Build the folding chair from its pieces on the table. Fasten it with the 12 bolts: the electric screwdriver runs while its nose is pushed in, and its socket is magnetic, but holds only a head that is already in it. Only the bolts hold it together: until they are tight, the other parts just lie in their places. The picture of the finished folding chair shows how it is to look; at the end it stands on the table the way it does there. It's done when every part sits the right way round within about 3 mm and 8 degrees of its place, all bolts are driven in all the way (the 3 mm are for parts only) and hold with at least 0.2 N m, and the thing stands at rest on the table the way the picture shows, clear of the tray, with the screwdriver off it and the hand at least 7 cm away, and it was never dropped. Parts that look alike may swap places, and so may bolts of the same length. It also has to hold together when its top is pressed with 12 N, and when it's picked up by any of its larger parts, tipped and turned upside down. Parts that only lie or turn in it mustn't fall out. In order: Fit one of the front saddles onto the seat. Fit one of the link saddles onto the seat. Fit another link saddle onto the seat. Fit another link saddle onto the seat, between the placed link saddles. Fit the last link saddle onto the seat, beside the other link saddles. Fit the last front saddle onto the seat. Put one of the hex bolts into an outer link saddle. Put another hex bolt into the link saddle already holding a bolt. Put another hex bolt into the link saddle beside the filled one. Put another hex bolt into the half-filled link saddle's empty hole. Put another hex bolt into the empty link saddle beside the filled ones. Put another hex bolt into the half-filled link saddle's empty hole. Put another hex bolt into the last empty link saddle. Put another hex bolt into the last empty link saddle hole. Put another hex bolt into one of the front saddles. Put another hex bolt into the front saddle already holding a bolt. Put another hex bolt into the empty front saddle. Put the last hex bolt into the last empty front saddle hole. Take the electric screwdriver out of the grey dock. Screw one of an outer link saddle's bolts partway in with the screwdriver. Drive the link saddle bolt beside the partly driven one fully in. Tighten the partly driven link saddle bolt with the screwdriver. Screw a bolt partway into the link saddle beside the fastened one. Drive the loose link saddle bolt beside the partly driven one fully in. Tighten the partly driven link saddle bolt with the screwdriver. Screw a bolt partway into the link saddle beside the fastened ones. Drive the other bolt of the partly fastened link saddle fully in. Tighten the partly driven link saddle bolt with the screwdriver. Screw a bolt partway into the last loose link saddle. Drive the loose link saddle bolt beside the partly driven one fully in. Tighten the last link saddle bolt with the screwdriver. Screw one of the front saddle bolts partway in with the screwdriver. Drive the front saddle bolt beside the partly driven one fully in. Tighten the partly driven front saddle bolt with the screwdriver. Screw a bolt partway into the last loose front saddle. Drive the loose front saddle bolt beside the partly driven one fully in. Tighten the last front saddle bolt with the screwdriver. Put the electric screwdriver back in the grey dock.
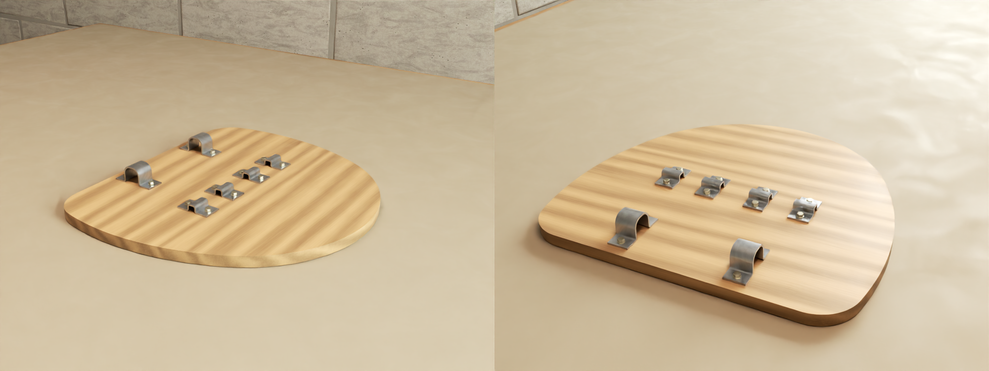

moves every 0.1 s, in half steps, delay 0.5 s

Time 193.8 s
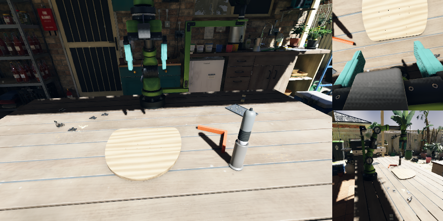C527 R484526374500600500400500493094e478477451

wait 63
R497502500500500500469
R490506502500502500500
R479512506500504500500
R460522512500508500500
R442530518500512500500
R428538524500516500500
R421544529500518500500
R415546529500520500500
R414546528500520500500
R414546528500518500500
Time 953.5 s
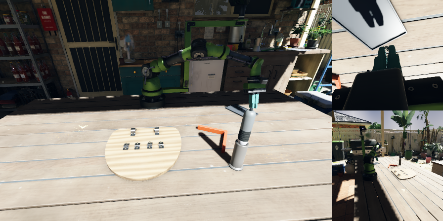C527 R611592428504594467599501513006e535516437

R417498440479484497500
R414500443481484497500e433460489
R413500445483484498500
R413500447484482497500e427468492
R412500449489480498500
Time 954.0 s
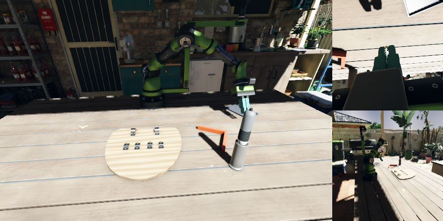C527 R590591409511584447597503524006e518503430

R409498452493478499500
R408498456496476502500
R408502462500474503500e410478506
R407502469503472505500
R405500472506472508500
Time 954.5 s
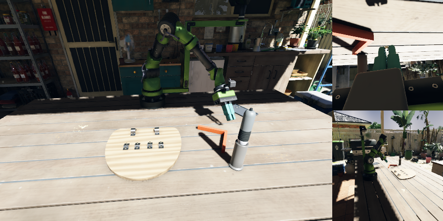C527 R564590393525574438591505541006e498493428

R403500474511474509500
R401502477514474512500
R400504481517474515500
R400500484517476515500
R401496488515480513500
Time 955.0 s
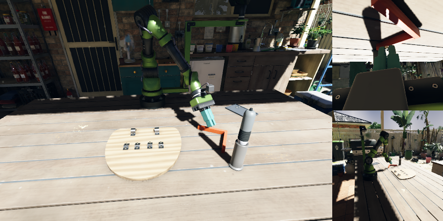C527 R542591385535576445579507561006e475486432

R399498491517482515500
R394504497518486516500
R391504503517488517500
R393506507515492516500
R399508509515494513500e475504492
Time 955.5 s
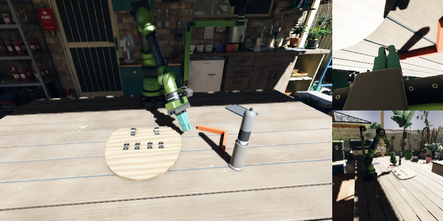C527 R515591380535587464563506578006e474480444

R416514511512496511500
R433520510509496508500
R459526507506498505500
R480530504503500503500
R494524500502500501500
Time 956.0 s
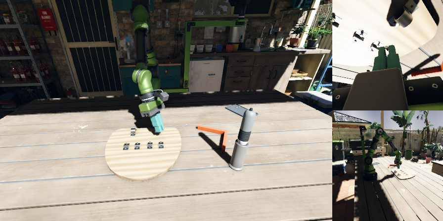C527 R486592380526595481554502584006e472480443

R499516502
R500508500
hold
hold
hold
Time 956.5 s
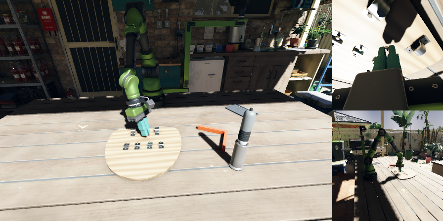C527 R476598382522597487552500585006e468482439

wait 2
R500502500
R500506500
R500510500
R502510501
R502508501
R500500500
hold
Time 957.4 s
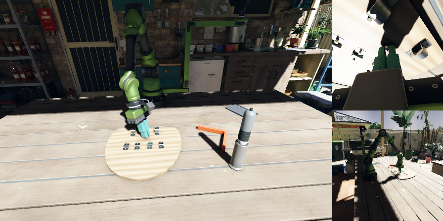C527 R476599382522597486552500585006e468483438

hold
hold
hold
hold
R500500500500500500522
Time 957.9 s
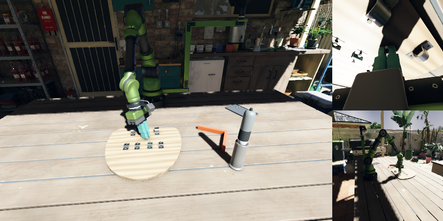C527 R476600382522597487552500585006e468483437

R502500501
hold
hold
hold
hold
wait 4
